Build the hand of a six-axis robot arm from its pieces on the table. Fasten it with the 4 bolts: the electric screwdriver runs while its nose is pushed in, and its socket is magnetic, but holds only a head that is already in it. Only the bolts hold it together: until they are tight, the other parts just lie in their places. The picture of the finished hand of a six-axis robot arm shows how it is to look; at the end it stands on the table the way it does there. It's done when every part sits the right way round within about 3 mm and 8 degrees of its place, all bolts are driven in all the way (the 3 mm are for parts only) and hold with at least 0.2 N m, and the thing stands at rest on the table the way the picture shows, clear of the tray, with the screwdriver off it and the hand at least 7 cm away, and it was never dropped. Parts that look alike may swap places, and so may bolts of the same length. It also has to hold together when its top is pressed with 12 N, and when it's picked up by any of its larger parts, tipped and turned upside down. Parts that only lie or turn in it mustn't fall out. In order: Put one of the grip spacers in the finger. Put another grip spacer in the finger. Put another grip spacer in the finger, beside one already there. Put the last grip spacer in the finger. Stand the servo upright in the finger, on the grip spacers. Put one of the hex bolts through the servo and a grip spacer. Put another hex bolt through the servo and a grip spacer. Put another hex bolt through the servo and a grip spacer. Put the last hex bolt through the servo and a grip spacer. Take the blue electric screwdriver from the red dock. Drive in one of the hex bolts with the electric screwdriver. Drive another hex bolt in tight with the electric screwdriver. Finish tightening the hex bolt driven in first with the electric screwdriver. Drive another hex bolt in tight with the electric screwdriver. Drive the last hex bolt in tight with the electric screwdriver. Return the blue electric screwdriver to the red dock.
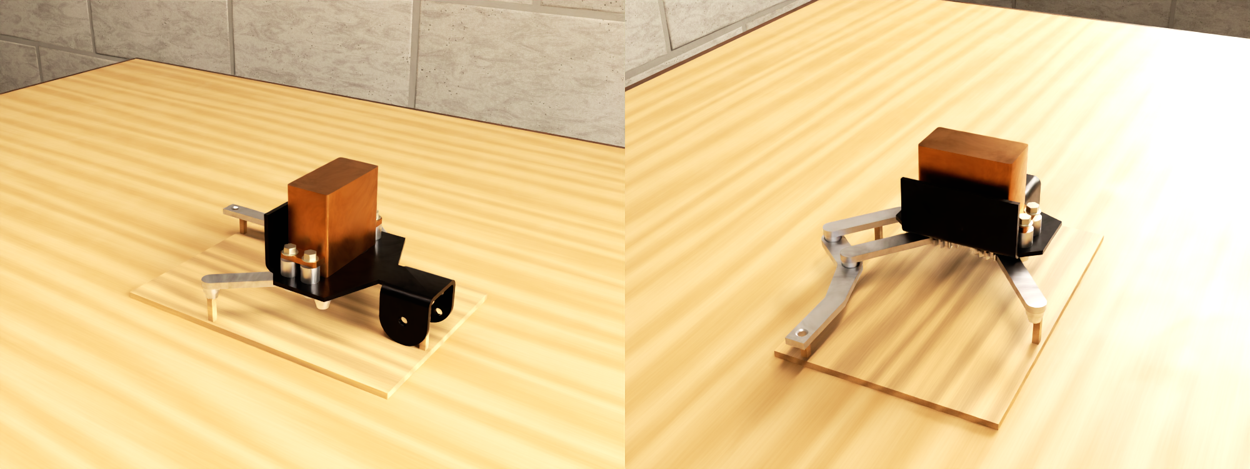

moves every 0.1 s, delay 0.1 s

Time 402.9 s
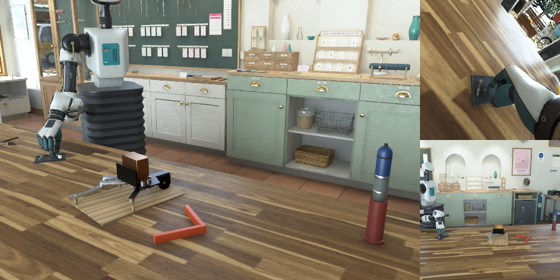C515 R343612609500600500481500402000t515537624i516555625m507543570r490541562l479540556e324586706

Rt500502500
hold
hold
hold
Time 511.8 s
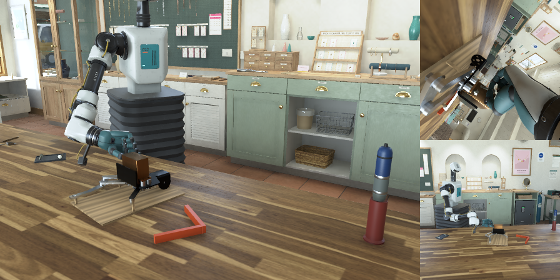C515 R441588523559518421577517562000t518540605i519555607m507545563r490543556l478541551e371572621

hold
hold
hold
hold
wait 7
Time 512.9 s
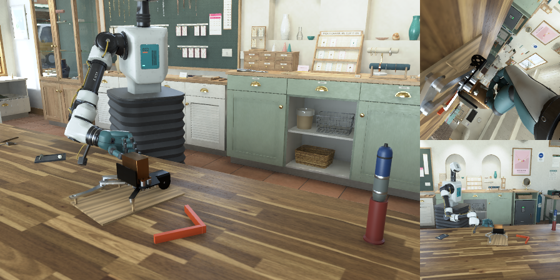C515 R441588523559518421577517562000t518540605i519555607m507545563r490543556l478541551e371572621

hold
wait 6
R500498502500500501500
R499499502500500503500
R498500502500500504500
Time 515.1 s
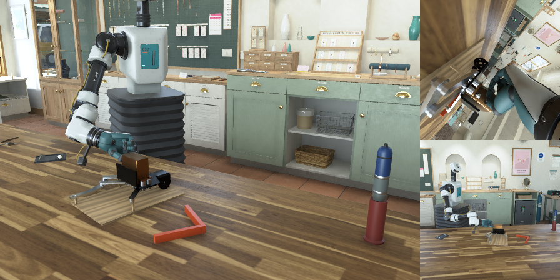C515 R441590524558520421576520562000t518540606i519555607m507545563r490543556l478541551e372573622

R502499503
R502499502
R502500502
R502500502
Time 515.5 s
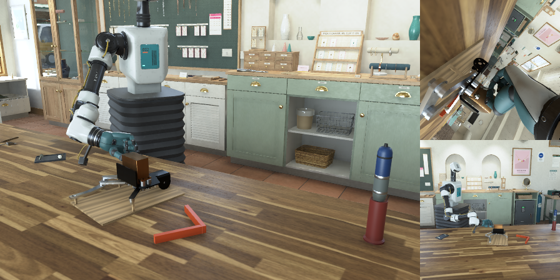C515 R441591524558520421576520562000t517540606i519555607m507545563r490543556l478541551e372573623

R501499501501500499500
R499499500503500497500t502505497
R498499499504500496500
R497499499504500496500
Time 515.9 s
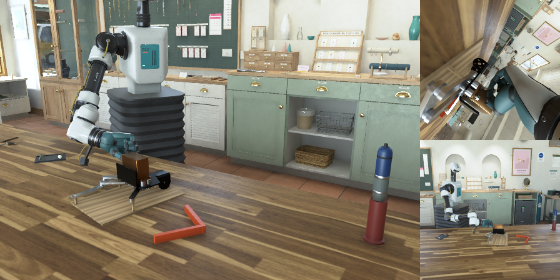C515 R442591524559521422577516562000t517540606i519555607m507545563r490543556l478541551e372573622

R497499500503500497500
R497499500502500498500
hold
R499500501501500499500
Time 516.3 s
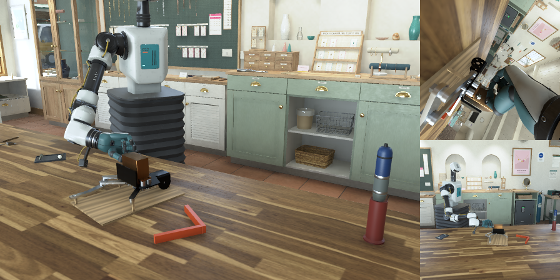C515 R440591524560521423577510563000t517540605i519555607m507545563r490543556l478541551e371572621

R500500501
hold
hold
hold
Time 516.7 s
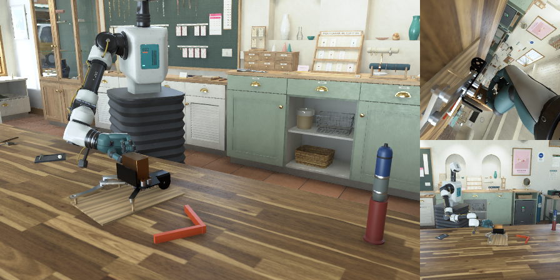C515 R440591523560522423577509563000t517540605i519555607m507545563r490543556l478541551e371572621

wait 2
R500498501
R500496501
R500495501499500501500
R501494502
R501494502498500502500
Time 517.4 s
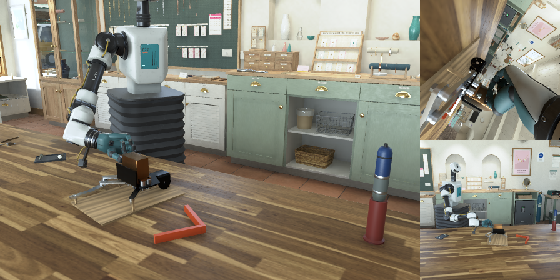C515 R440590523560522423577510563000t518540605i519555607m507545563r490543556l478541551e371572621

R500495501497500503500
R501496501496500504500
R501497501495500505500
R501497501496500504500
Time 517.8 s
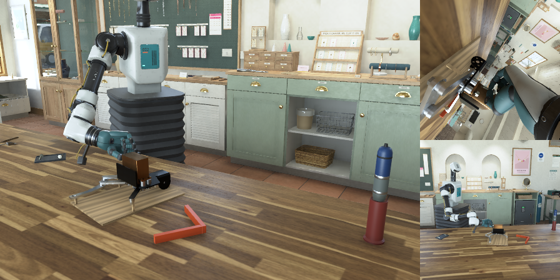C515 R440589523559521422577517562000t518540605i519555607m507545563r490543556l478541551e371572622

hold
hold
R500498501
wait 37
R500498501499500501500
R500499501497499503500
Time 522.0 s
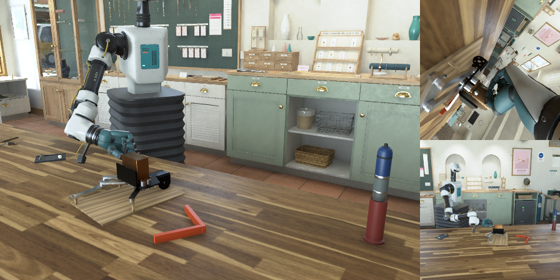C515 R440589523558521421576520562000t518540605i519555607m507545563r490543556l478541551e371573622

R499501502496498504500
R499501502
R500501501499500501500
R501501501
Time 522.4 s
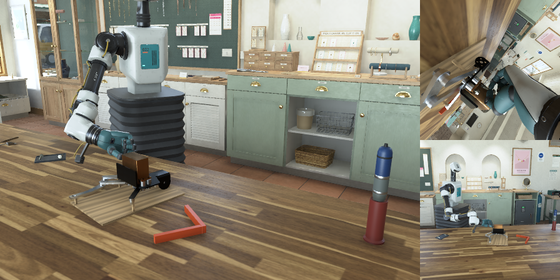C515 R440590523559520422574526562000t518540605i519555607m507545563r490543556l478541551e372573622

hold
R500500502
hold
R500499503
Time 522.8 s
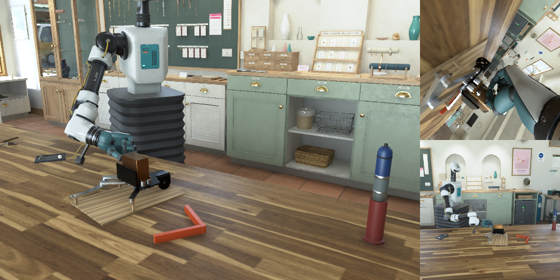C515 R440591523559520421574526562000t518540605i519555607m507545563r490543556l478541551e372573622

R501499503
R502499503
R503499503
R503499503
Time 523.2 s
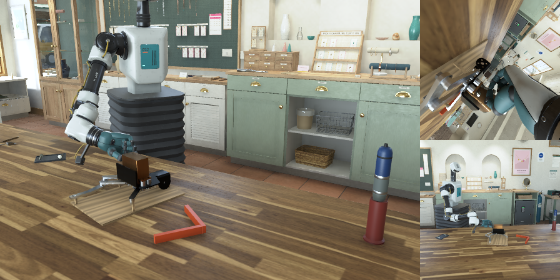C515 R440591524559520421574526562000t518540605i519555607m507545563r490543556l478541551e372573623

R502499503
hold
Rt502505498
R501499503
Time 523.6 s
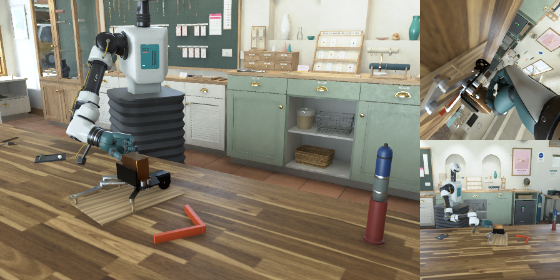C515 R441591524559520421574526562000t518540605i519555607m507545563r490543556l478541551e372574623

hold
R501499501501500498500
R501498500503500497500
R500498499504500496500
